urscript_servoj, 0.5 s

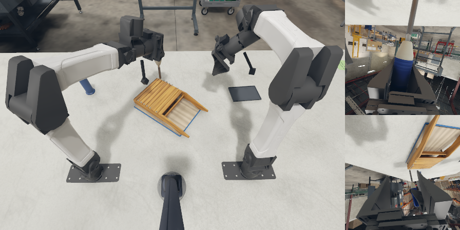R joints 4 16 77 69 53 -63, 448 -198 937, 20 62 -76, -96 29 -1, 70. L joints 29 7 103 2 87 -1, 505 47 969, 79 -49 -37, 53 85 -1, 37. Camera -90 -1 1392, 55 -1 -84, -2 -100 0
servoj([0.0761, 0.2866, 1.3362, 1.2095, 0.9195, -1.1012]) # right
rq_move(17) # right
servoj([0.4982, 0.1167, 1.7994, 0.0354, 1.5125, -0.0095]) # left
rq_move(130) # left

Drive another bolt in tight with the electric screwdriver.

servoj([0.4982, 0.1234, 1.7994, 0.0354, 1.5125, -0.0095]) # left
rq_move(166) # left
